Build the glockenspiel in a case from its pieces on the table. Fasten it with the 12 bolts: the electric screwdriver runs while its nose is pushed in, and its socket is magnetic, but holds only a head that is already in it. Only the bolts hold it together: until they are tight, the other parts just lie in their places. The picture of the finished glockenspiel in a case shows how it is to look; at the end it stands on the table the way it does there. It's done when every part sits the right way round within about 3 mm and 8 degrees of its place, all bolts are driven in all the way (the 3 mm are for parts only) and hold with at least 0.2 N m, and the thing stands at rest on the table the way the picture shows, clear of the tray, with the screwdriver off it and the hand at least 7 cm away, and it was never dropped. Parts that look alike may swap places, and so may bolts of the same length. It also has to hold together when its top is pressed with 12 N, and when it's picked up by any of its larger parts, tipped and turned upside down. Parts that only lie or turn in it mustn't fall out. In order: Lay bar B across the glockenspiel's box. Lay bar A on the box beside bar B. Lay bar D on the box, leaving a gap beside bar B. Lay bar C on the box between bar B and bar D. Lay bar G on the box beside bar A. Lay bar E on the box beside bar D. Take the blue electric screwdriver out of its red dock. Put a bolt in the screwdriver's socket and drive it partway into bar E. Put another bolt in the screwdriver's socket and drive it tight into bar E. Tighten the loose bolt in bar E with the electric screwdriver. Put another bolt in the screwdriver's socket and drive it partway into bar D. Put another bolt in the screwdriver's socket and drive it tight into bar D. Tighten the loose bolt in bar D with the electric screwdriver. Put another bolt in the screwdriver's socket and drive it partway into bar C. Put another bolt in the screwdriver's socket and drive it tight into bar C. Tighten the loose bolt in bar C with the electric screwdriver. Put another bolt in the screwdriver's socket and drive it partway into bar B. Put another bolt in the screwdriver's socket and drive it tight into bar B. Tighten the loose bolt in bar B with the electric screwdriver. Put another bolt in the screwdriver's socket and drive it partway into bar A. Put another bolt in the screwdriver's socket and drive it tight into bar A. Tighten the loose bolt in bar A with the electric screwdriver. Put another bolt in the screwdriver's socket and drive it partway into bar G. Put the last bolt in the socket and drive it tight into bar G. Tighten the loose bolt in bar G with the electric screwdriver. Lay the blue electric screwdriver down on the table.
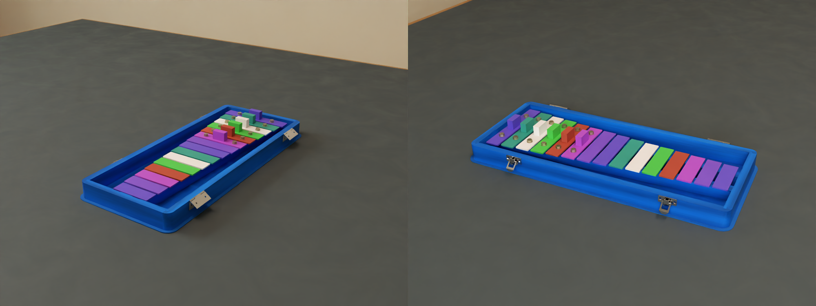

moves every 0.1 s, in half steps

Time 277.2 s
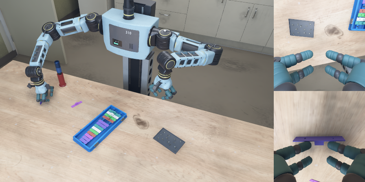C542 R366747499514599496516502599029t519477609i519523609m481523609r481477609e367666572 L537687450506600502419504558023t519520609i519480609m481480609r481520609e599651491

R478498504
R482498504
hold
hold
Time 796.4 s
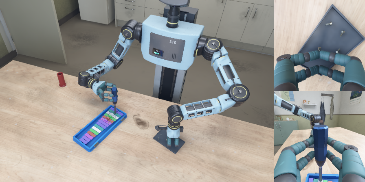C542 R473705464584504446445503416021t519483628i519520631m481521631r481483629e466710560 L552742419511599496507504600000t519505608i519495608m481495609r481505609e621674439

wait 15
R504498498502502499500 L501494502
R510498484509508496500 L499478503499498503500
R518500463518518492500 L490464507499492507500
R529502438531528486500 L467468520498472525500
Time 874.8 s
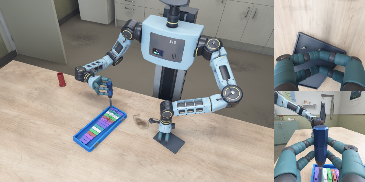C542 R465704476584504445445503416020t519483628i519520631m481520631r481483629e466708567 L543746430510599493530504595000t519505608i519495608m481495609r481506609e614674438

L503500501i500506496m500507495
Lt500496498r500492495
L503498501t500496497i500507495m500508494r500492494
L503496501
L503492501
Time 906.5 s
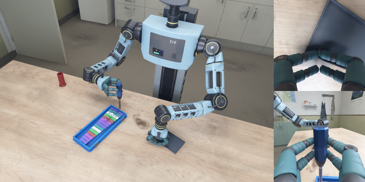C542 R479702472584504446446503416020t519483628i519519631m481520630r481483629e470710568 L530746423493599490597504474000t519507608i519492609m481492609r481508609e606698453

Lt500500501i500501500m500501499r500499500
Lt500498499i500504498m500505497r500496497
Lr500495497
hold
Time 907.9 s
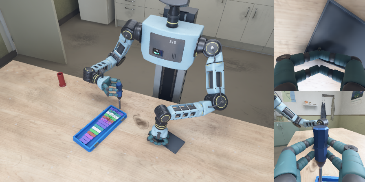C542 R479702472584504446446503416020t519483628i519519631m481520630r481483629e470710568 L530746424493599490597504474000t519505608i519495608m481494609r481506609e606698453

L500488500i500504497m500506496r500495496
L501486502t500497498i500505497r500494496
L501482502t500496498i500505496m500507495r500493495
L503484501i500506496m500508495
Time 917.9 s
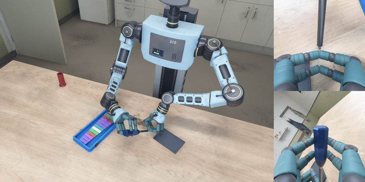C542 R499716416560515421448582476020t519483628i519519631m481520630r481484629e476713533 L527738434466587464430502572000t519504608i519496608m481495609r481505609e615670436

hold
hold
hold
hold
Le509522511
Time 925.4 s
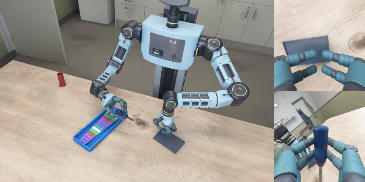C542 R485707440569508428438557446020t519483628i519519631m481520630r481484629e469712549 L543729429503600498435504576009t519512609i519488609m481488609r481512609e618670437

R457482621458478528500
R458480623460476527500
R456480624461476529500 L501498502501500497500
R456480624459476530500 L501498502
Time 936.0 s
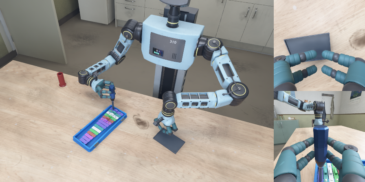C542 R468714480584503445445503417020t519483628i519519631m481520630r481483629e469709571 L544728429507600500436504577009t519512609i519488609m481488609r481512609e617669436

hold
hold
R501506502
hold
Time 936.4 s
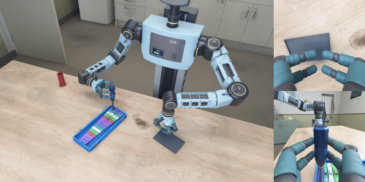C542 R468714480584503445445503416020t519484628i519520631m481520630r481484629e469709571 L543728429507600500436504577009t519512609i519488609m481488609r481512609e617669436

R501506502501500502500
hold
hold
hold
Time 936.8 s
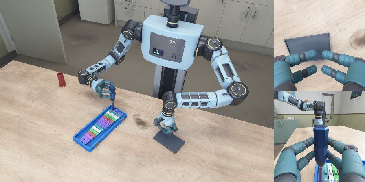C542 R468714480584504445445502416020t519484628i519520631m481520630r481484629e469709571 L544728429507600500436504577009t519512609i519488609m481488609r481512609e617669436

hold
hold
hold
hold
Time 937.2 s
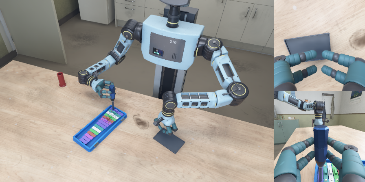C542 R468714480584504445445502416020t519484628i519520631m481520630r481484629e469709571 L544728429507600500436504577009t519512609i519488609m481488609r481512609e617669436

hold
hold
hold
hold
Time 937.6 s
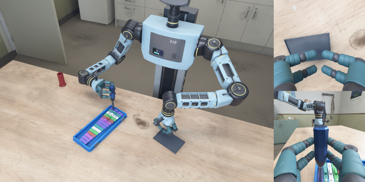C542 R468714480584504445445502416020t519484628i519520631m481520630r481484629e469709571 L544728429507600500436504577009t519512609i519488609m481488609r481512609e617669436

hold
hold
hold
hold
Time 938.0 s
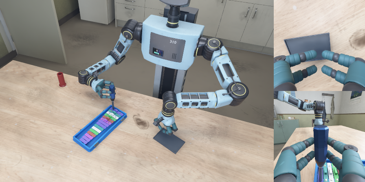C542 R468714480584504445445502416020t519484628i519520631m481520630r481484629e469709571 L544728429507600500436504577009t519512609i519488609m481488609r481512609e617669436

hold
hold
hold
hold
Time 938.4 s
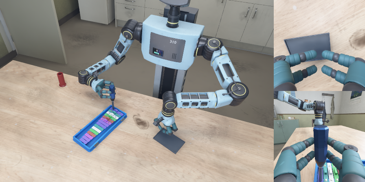C542 R468714480584504445445502416020t519484628i519520631m481520630r481484629e469709571 L544728429507600500436504577009t519512609i519488609m481488609r481512609e617669436

R501502502
R501494502
R505484497
R516472491
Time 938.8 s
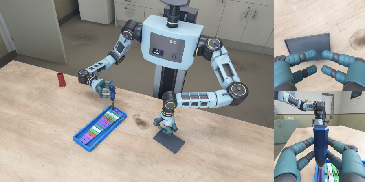C542 R468713480584504445445503416020t519484628i519520631m481520630r481484629e469709571 L543728429507600500436504577009t519512609i519488609m481488609r481512609e617669436

R532468479
R554470464
R561484461
R551500468
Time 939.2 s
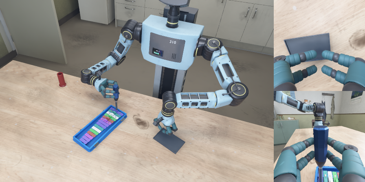C542 R475709475584504445445503416020t519484628i519519631m481520630r481483629e470710570 L543728429507600500436504577009t519512609i519488609m481488609r481512609e617669436

R533510480
hold
hold
hold
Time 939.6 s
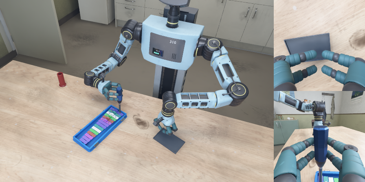C542 R479710472584504445445503416020t519484628i519519631m481520630r481483629e472711569 L543728429507600500436504577009t519512609i519488609m481488609r481512609e617669436

R503500501
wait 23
R503498501
R502500499
R502502499
R503504501
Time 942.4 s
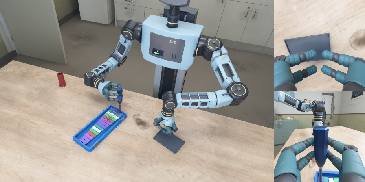C542 R479711471584504445445503416020t519484628i519519631m481520630r481483629e472711568 L543728429507600500436504577009t519512609i519488609m481488609r481512609e617669436

R501504502
R501506502
R501506502
hold
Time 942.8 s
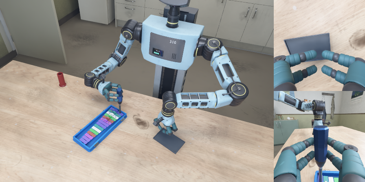C542 R479712471584504445445503416020t519484628i519520631m481520630r481483629e472711568 L543728429507600500436504577009t519512609i519488609m481488609r481512609e617669436

R501506502
R501508502
R501508502
R501508502
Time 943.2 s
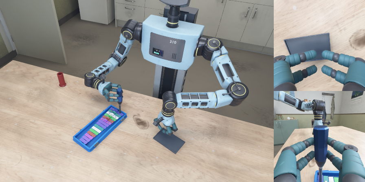C542 R479712472584504445445502416020t519484628i519519631m481520630r481483629e472711568 L543728429507600500436504577009t519512609i519488609m481488609r481512609e617669436

R501508502
R501508502
hold
R501506502
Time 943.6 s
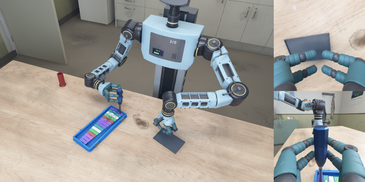C542 R479713472584504445445502416020t519484628i519519631m481520630r481483629e473711568 L543728429507600500436504577009t519512609i519488609m481488609r481512609e617669436

R501506502
hold
R500506500
R500508500
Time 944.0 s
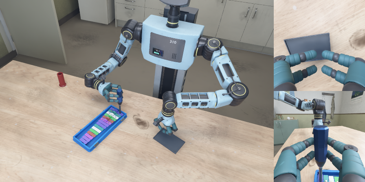C542 R479713472584504445445502416020t519484628i519520631m481520630r481483629e473711568 L543728429507600500436504577009t519512609i519488609m481488609r481512609e617669436

hold
R501508502
hold
R501508502
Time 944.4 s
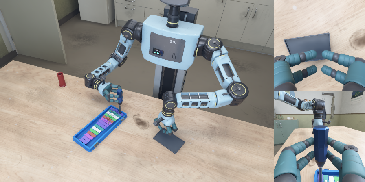C542 R479714472584504445445502416020t519484628i519520631m481520630r481483629e473711568 L544728429507600500436504577009t519512609i519488609m481488609r481512609e617669436

hold
R501510502
hold
hold
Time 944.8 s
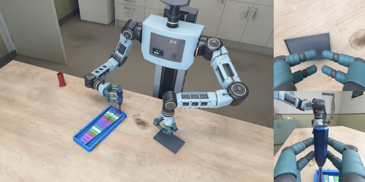C542 R479714472584504445445502416020t519484628i519520631m481520630r481483629e473711568 L544728429507600500436504577009t519512609i519488609m481488609r481512609e617669436

R500508500
hold
hold
hold
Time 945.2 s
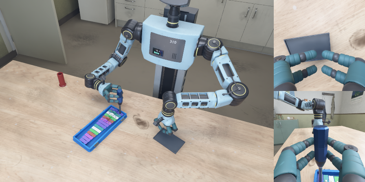C542 R479714471584504445445502416020t519484628i519520631m481520630r481483629e473711568 L543728429507600500436504577009t519512609i519488609m481488609r481512609e617669436

hold
hold
hold
hold
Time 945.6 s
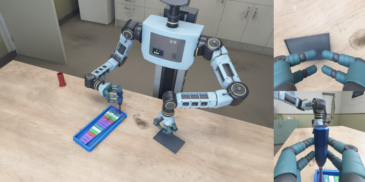C542 R479714472584504446446502416020t519484628i519520631m481521631r481484629e472711568 L543728429507600500436504577009t519512609i519488609m481488609r481512609e617669436

hold
hold
hold
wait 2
Re493496503
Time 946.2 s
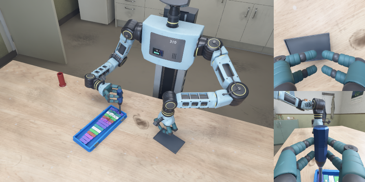C542 R479714471584504445445502416020t519484628i519520631m481520630r481483629e473711568 L543728429507600500436504577009t519512609i519488609m481488609r481512609e617669436

hold
hold
hold
hold
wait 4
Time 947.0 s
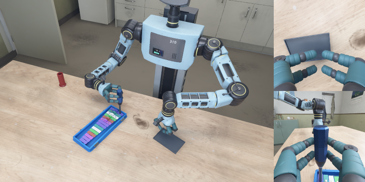C542 R479714471584504445445502416020t519484628i519520631m481520630r481483629e472711569 L543728429507600500436504577009t519512609i519488609m481488609r481512609e617669436

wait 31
R501506502
R501500502
R501490502
R501478502
R501466502
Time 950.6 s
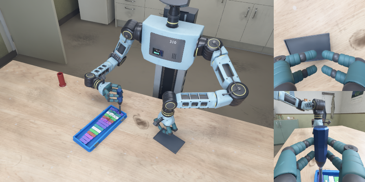C542 R479712471584504445445503416020t519484628i519520631m481520630r481483629e471710569 L543728429507600500436504577009t519512609i519488609m481488609r481512609e617669436

R501454502
R501448502
R503460503
R503476501
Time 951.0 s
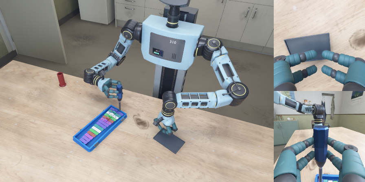C542 R479705472584505445445503416020t519484628i519520631m481520630r481483629e470710569 L543728429507600500436504577009t519512609i519488609m481488609r481512609e617669436

hold
R501496502
hold
hold
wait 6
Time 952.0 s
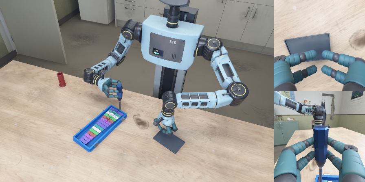C542 R479704472584504445445503416020t519484628i519520631m481520630r481483629e470710569 L543728429507600500436504577009t519512609i519488609m481488609r481512609e617669436

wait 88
R499492503501500502500
R495474504503500505500
R481468511510500517500
R453486526525500539500
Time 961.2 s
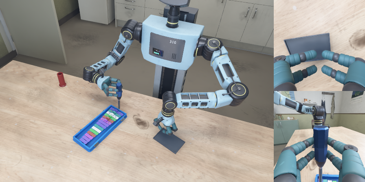C542 R478702472583508445445503416020t519484628i519520631m481520630r481483629e468709570 L543728429507600500436504577009t519512609i519488609m481488609r481512609e617669436

R425514539540500559500
R407534547549500572500
R399542549553500577500
R398546551555500581500
